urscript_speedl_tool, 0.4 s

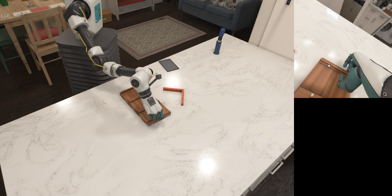R 41 790 740, 7 98 19, 56 12 -82, 13, tips 17 27 106, 17 67 107, 7 43 74, -10 40 66, -22 39 60. Base. Camera 832, -1 67 74, 100 1 0

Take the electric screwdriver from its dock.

speedl(in_tool([-0.092, -0.044, -0.019, -0.24, -0.33, -0.01]), a=5)
rq_move(221)
set_thumb([0.000, 0.000, 0.000])
set_index([0.000, 0.000, 0.000])
set_middle([0.000, 0.000, 0.000])
set_ring([0.000, 0.000, 0.000])
set_little([0.000, 0.000, 0.000])
set_base([0.000, 0.000, 0.000])
